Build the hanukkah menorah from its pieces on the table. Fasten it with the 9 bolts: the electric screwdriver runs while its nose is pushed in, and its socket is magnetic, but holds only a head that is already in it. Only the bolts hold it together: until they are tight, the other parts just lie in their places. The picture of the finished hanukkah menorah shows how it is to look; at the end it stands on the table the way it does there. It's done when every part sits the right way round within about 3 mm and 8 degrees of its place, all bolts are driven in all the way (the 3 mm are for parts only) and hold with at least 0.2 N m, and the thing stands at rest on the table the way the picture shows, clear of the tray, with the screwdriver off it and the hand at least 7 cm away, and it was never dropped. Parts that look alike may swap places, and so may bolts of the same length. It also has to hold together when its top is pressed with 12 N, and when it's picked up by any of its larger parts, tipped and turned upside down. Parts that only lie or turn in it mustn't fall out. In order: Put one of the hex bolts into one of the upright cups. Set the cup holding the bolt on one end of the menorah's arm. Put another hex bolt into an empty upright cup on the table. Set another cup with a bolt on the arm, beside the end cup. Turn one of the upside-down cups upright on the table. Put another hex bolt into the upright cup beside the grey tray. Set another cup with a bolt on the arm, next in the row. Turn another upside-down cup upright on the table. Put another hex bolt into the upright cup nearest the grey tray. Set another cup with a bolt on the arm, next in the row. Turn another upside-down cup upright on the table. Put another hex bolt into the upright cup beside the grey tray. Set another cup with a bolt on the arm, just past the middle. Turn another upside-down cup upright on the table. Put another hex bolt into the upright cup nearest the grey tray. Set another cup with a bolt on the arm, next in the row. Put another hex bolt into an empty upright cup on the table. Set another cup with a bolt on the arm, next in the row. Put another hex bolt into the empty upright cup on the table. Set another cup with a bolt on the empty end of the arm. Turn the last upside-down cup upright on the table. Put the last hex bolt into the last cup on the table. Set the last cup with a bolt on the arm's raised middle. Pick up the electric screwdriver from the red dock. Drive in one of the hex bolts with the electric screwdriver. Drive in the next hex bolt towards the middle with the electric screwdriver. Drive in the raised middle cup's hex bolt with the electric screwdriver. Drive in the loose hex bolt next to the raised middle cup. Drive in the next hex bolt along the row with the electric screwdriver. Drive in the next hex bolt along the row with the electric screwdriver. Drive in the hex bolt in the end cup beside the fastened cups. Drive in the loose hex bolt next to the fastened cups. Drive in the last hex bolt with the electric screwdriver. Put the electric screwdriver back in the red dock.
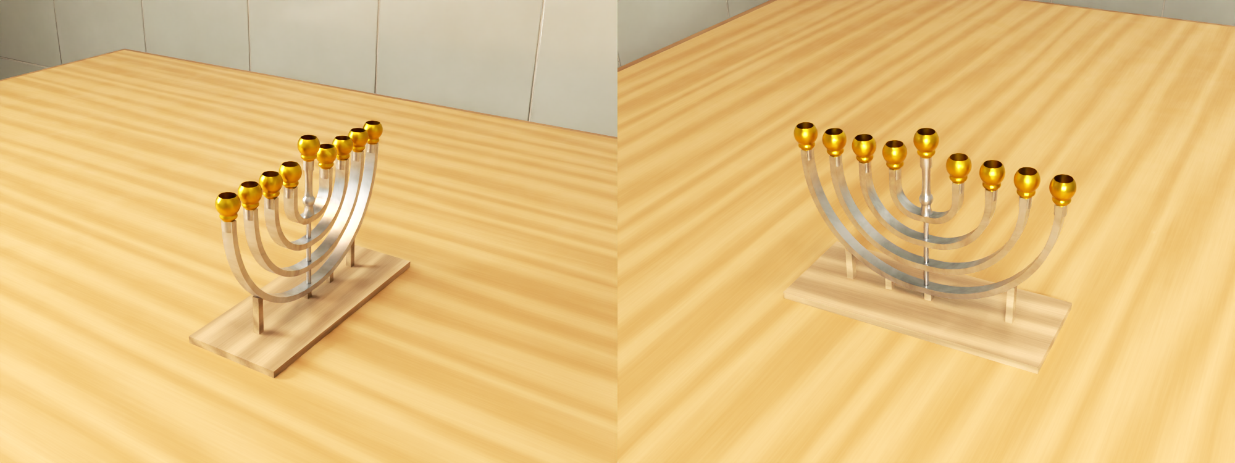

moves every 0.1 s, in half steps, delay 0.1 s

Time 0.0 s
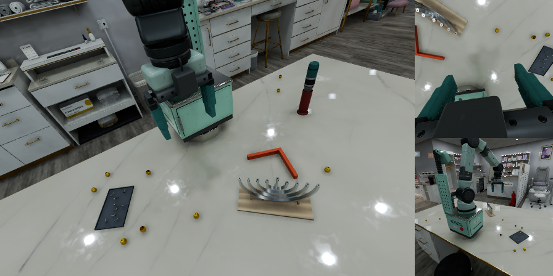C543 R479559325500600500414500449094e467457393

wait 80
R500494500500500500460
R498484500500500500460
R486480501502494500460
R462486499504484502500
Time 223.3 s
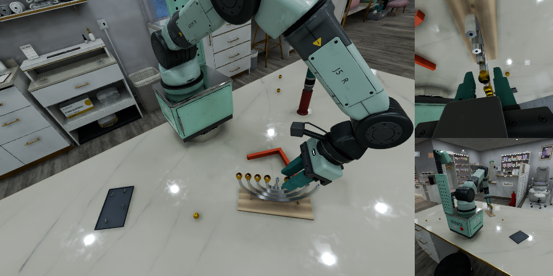C543 R533611319449585511479500402031e513507348

hold
Re528494526
hold
hold
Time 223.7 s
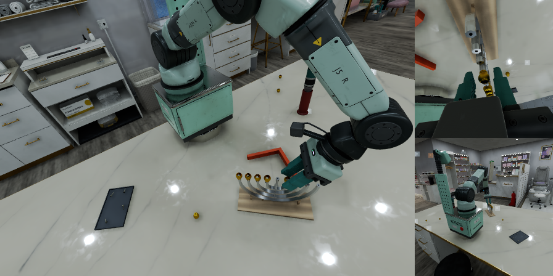C543 R533611319449585511479500402031e515506350

hold
hold
hold
hold
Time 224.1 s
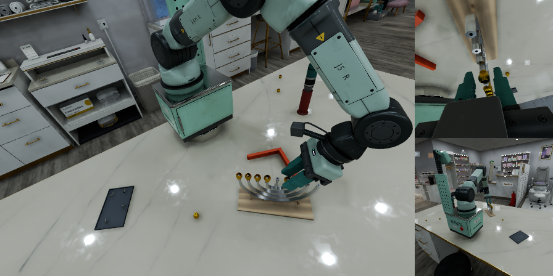C543 R533611319449585511479500402031e516506351

hold
hold
hold
hold
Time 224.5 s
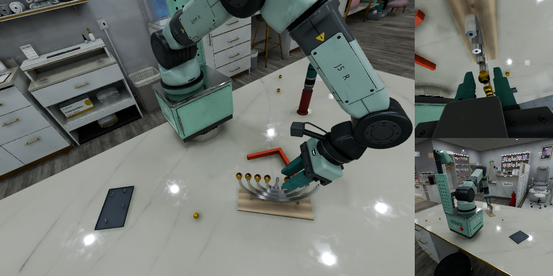C543 R533611319449585511479500402031e516506351

hold
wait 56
R502498500
R504488500
R506474498
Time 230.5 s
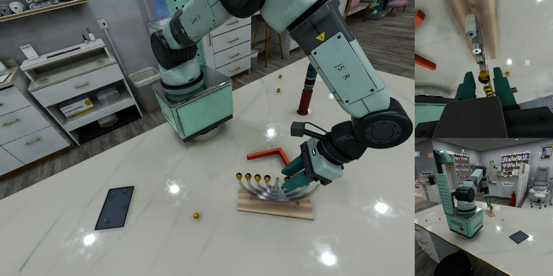C543 R533610319449585511479500402031e516506351

R502450498500504498500
R490434497500508494500
R458440497497516488500
R428464499494524479503
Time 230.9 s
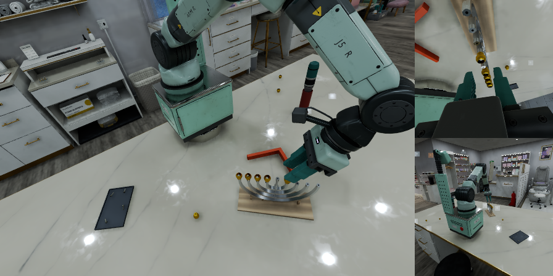C543 R532599318452587512475500403031e513500353

R408484497492530475500
R402498495490532473500
R406514495488530475494
R402522495486532477500
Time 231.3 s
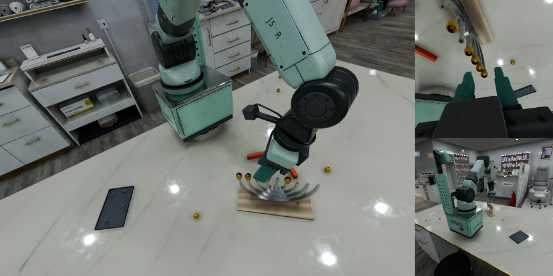C543 R513597318471595514455500411034e496485354

R406532497486532477500
R412538495486530479505
R418546496485528481500
R422554498485526483500
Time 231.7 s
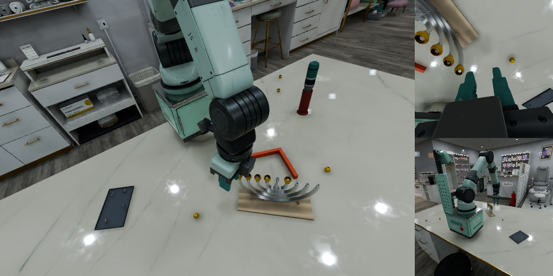C543 R494604317490599508436500423029e481479354

R424562498485526483500
R422568496483526485500
R426570496483522487500
R430568499485520489500
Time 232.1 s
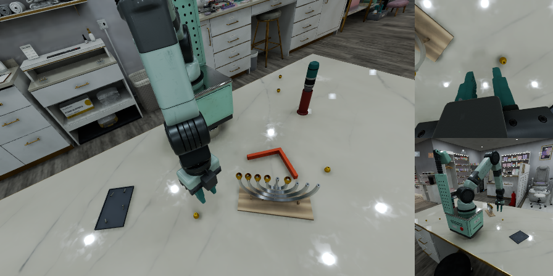C543 R477618316502600498423500436029e469483349

R446560500489516491500
R462552499490512493500
R478538498494508498500
R490524499
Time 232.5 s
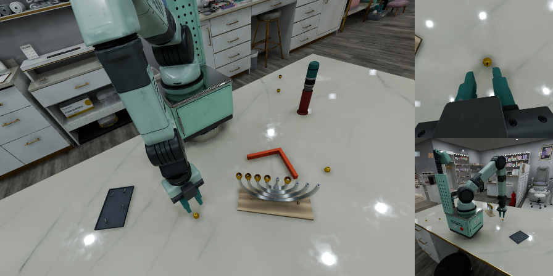C543 R467630316508599489416501445029e457492341

R498510498
hold
hold
R500500500
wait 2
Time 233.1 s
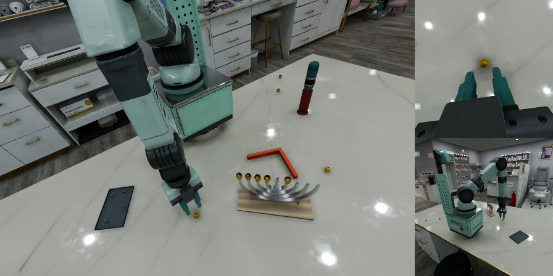C543 R466633316507599489416500446029e457494339

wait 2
R500502500
R500510500
R498518498
R498522496
R500522498498502498500
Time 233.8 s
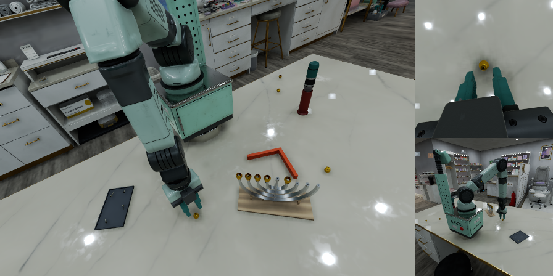C543 R466635316507599489416500446029e457496338

R500522498
R500520498500500500500
R500518498
R502512498500500500486
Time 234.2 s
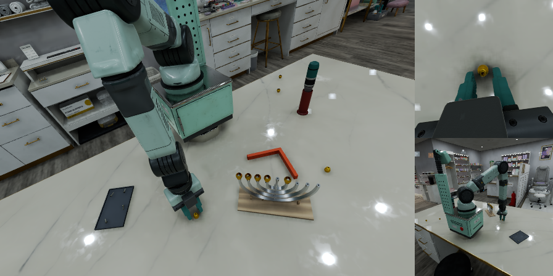C543 R466640315508599488416500446029e457500335

R502508500
hold
R500500500
hold
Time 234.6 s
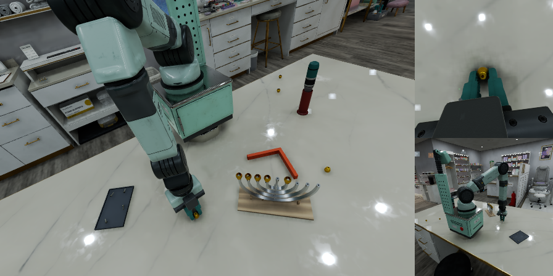C543 R467641315508599488416500446017e457502334

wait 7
R498494500
R496482502504500502500
R490476505513500509500
R475478510529500518500
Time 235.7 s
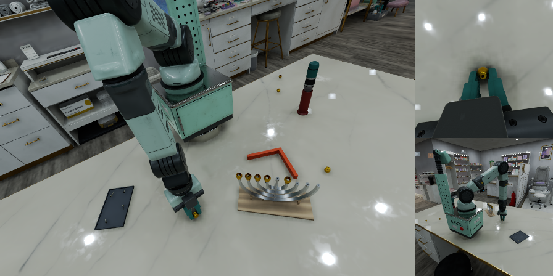C543 R466639315507599489416500446017e457501335

R465484515540500525500
R458490521548502530500
R458496523550502532500
R456498521550502534500e536556473
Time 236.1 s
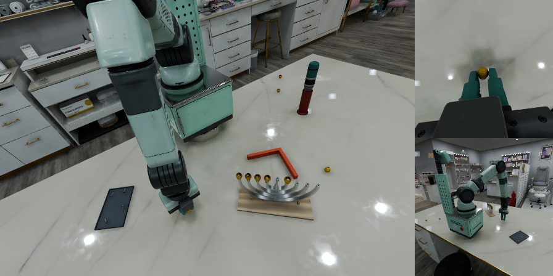C543 R459636318491598515415501447017e465500335

R458498521550500532500
R456498521550500532500
R458498519550502532500
R461500517550502530500
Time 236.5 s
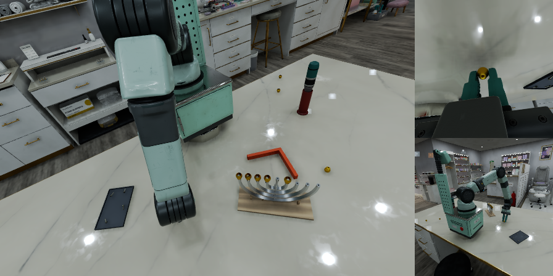C543 R450635323470582549415500448017e472513329

R461502517548500530500
R463506517546500528500
R471508514536502523500
R481514509523500514500
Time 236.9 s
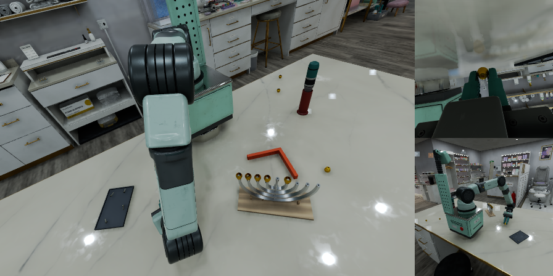C543 R442635326456552573414500448017e475534324

R490516503512500507508
R496510502
hold
hold
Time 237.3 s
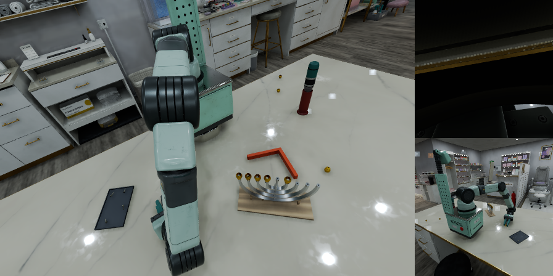C543 R439638327453540579414500449025e474544323

hold
hold
hold
hold
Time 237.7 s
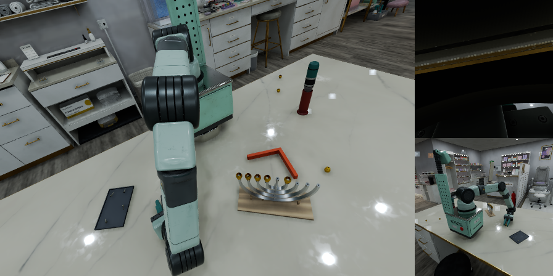C543 R439638327453541579414500449025e474544323

hold
hold
R500500498494500496505
R502498494483500489500
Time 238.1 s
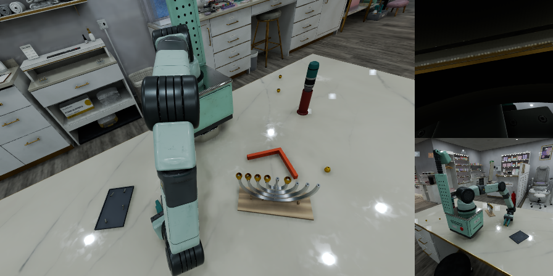C543 R439638327453541578414500449025e474544323

R505496492467500480500
R507494488450500472497
R509494487442500466500
R509494489439500463500
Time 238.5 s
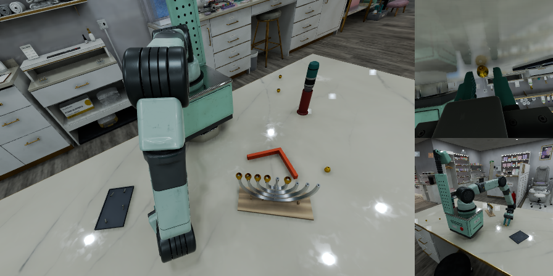C543 R440637326460563567414500449030e472529325

R507496490439500463500
R505496492439500463500
R502496494441500463500
R502494494441500463500
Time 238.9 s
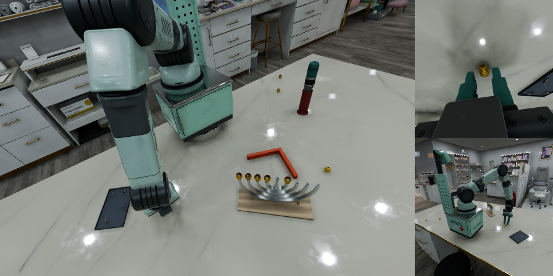C543 R442636324481593531414500449027e460505333

R502492494448500470500
R500494496463500479500
R500498496479500486500
R500500498
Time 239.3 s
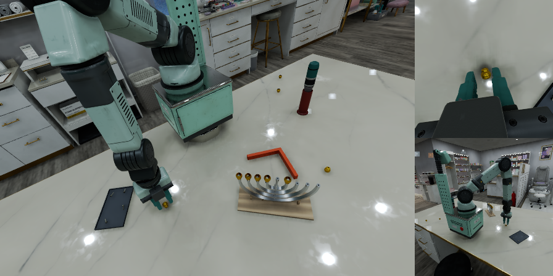C543 R442635323502600496414500449027e442496341

hold
hold
hold
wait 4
R500500500496500498500
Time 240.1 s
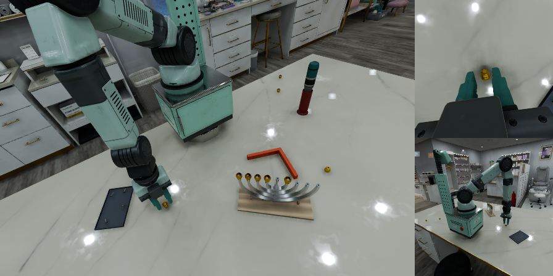C543 R442635323505600493414500449027e438496342

R500500500490500493500
R500502502481498489500
R500502500473498484500
R500502500469498482500
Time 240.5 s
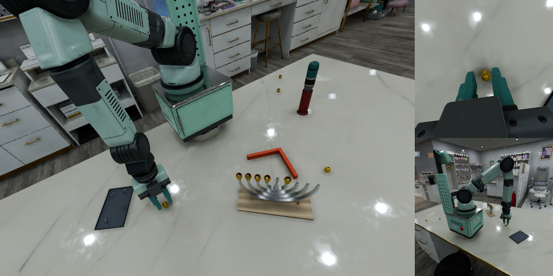C543 R442635323511598483415500448027e433497344

R500500500469498482500
R500500500471498482500
R500500500471498482500
R500502500471498482500
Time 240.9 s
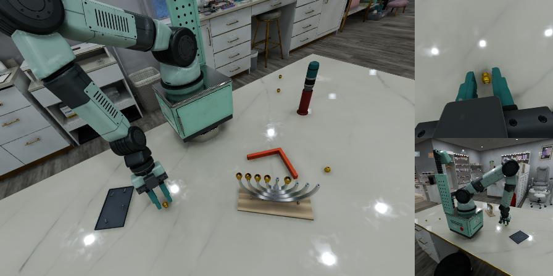C543 R442635323524590463415500447027e414502351

R500502502469496480500
R498500500469496480500
R498500500471498480500
R500504502475498482500
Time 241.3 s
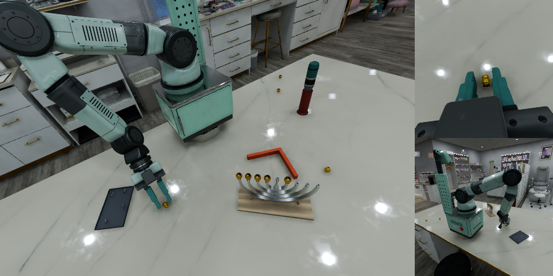C543 R442635323538573444417500445027e392516365

R500510502479498486500
R500514500487500491500
R500516500494500496500
hold
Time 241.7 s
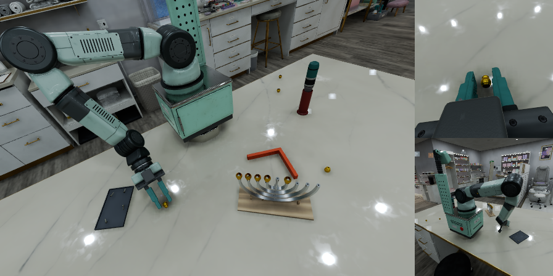C543 R442638323543564437417500444027e386524371

R500504500500500500487
hold
hold
hold
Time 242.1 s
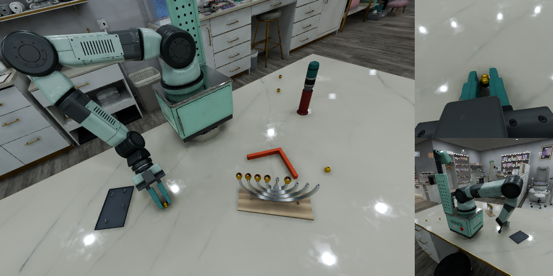C543 R442638323543564436417500444017e385526371

hold
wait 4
Re545478441
R500500500502500502500
R500498500510500507500
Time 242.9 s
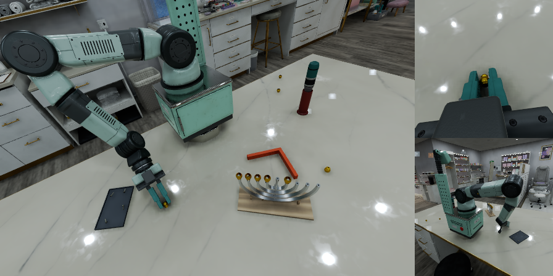C543 R442639323543564437417500444017e388525367

R498496500519500513500
R500494500534500523500
R500496500546500531500
R502496498552500534500
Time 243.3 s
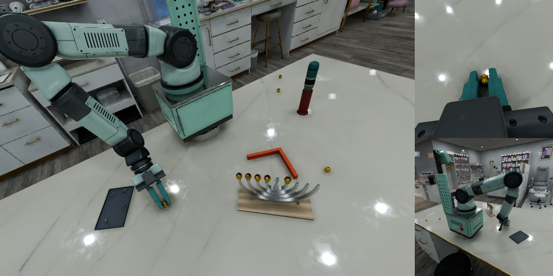C543 R442638323534580450417500444017e406509353

R502498498553500536500
R500502500553500536500
R500502500553500536500
R498502502555500536500
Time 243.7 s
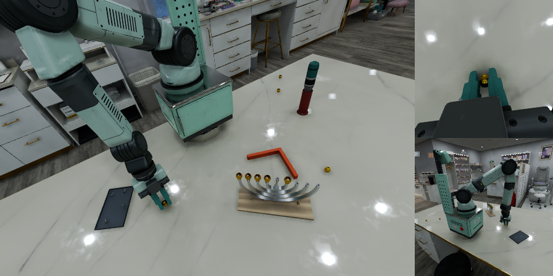C543 R442638323514597480417500444017e428500344

R498504502555500538500
R498504502551500536500
R500504502546500531500
R498506504532500522500
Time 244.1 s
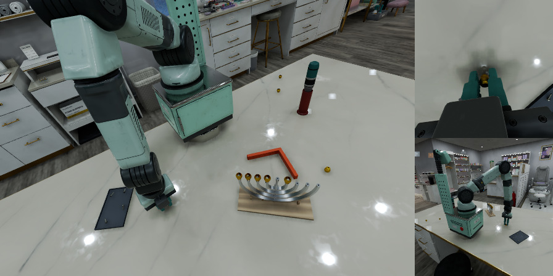C543 R442638323489598518417501444017e452502335

R500508502519500515500
R498506500
R500502498502500502510
R500500500
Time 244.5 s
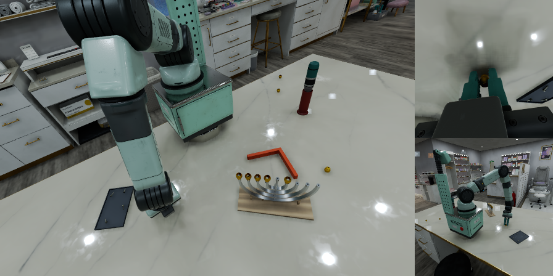C543 R442640324477591533417500444017e460509331

hold
hold
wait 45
R500498498
R502488496
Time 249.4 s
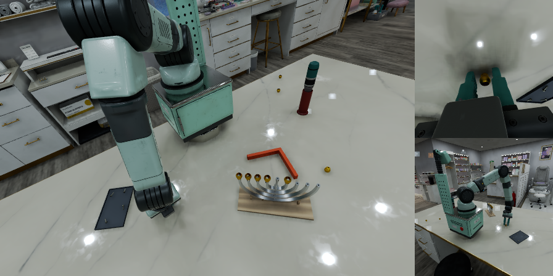C543 R442640324477591533417500444027e460509331

R498472496498500498500
R488456497494504496500
R466454497488508493500
R438472501481514489500
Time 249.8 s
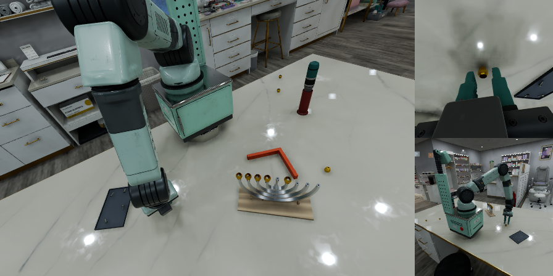C543 R441634323479592532416500445027e458504333

R413490504473518484484
R403498505469520482500
R407498505467520484500
R407500505469520486500
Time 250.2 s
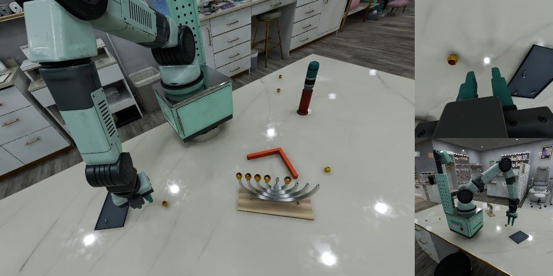C543 R425630323492598517411500455019e439496341

R416500502471518490500
R432504503477514492500
R452508502482510495500
R474514502490506497500
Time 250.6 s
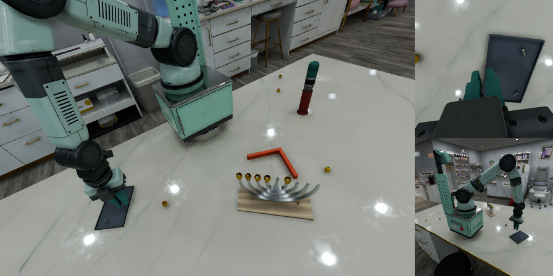C543 R407631324501600497405500467011e416496354

R490514501496502498500
hold
R500502500
hold
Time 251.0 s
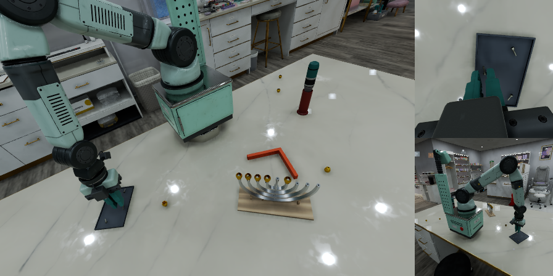C543 R404633324503600492405500470011e411498357

hold
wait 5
R500500500494500500500
R500502498486500497500
R500504500479500492500
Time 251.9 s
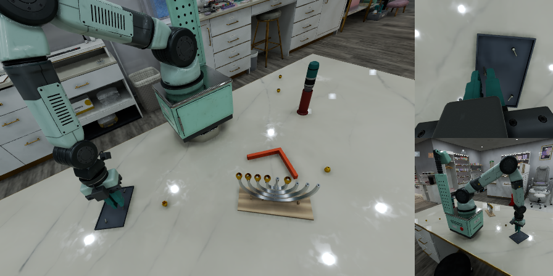C543 R404633324503600490405500470011e410498357

R498506500471500490500
R498506500463500487500
R500506498461500487500
R500504500463500487500
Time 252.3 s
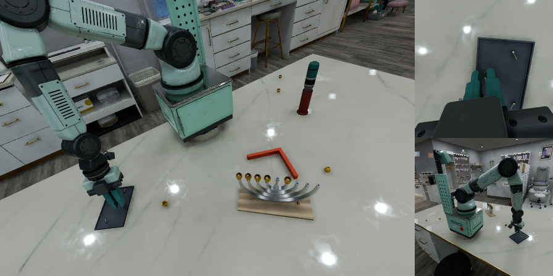C543 R404634324510595471405500470011e397502370

R500504500463500487500
R500506500461500487500
R500506500461500487500
R498508502463500489500
